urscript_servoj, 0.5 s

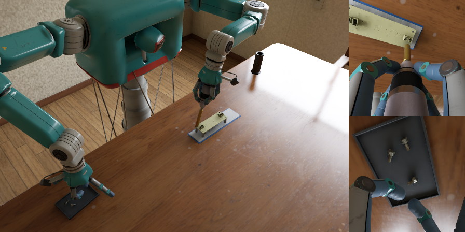R joints 88 93 -122 111 -88 47 89, 352 -482 26, 0 0 -100, -53 85 0, 10, tips 0 -12 111, 96 0 109, 0 12 111, -96 0 109. L joints 83 34 -69 103 -91 78 56, 410 12 152, -1 -25 -97, 89 -45 10, 27, tips 0 21 121, 20 0 122, 0 -19 122, -19 0 122. Torso joints 395. Base. Camera 917 -643 816, -52 52 -67, 70 71 1
servoj([1.5381, 1.6192, -2.1226, 1.9436, -1.5376, 0.8286, 1.5453]) # right
rq_move(234) # right
set_thumb([0.000, -0.012, 0.111]) # right
set_index([0.096, 0.000, 0.109]) # right
set_middle([0.000, 0.012, 0.111]) # right
set_ring([-0.096, 0.000, 0.109]) # right
servoj([1.4488, 0.6005, -1.2066, 1.7963, -1.5893, 1.3666, 0.9855]) # left
rq_move(201) # left
set_thumb([0.000, 0.021, 0.121]) # left
set_index([0.020, 0.000, 0.122]) # left
set_middle([0.000, -0.019, 0.122]) # left
set_ring([-0.019, 0.000, 0.122]) # left
set_torso([0.395])
set_base([0.000, 0.000, 0.0000])

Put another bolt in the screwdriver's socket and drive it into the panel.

servoj([1.5369, 1.6188, -2.1228, 1.9415, -1.5364, 0.8273, 1.5429]) # right
rq_move(235) # right
set_thumb([0.000, -0.011, 0.112]) # right
set_ring([-0.096, 0.000, 0.108]) # right
servoj([1.2025, 0.8105, -1.0945, 1.9403, -1.5857, 1.1112, 0.8033]) # left
rq_move(231) # left
set_thumb([0.000, -0.004, 0.105]) # left
set_index([-0.022, 0.006, 0.082]) # left
set_middle([0.000, 0.017, 0.090]) # left
set_ring([0.022, 0.008, 0.083]) # left
set_base([0.000, 0.000, 0.0001])
